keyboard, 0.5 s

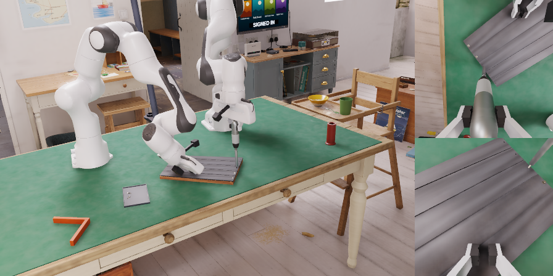R -102 763 1513, 51 78 36, 66 -8 -75, 12. L 79 591 1543, 1 100 0, -65 1 76, 30. Camera 797, -2 38 92, 100 5 0

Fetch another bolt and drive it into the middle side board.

L> d2 s3 x30
